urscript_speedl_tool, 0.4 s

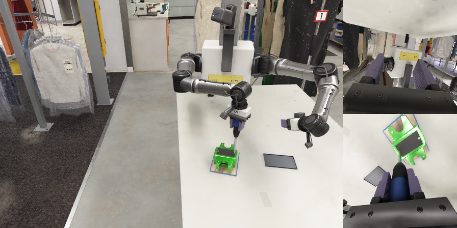R 281 650 992, 0 100 1, -76 0 65, 31. L 547 671 1044, -17 46 87, -98 1 -20, 60. Base. Camera 878, -1 50 86, 100 3 0

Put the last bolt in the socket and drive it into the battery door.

speedl(in_tool([0.000, 0.000, 0.003, 0.00, 0.00, 0.00]), a=5) # right
rq_move(255) # right
speedl(in_tool([0.000, 0.000, 0.000, 0.00, 0.00, 0.00]), a=5) # left
rq_move(92) # left
set_base([0.000, 0.000, 0.000])
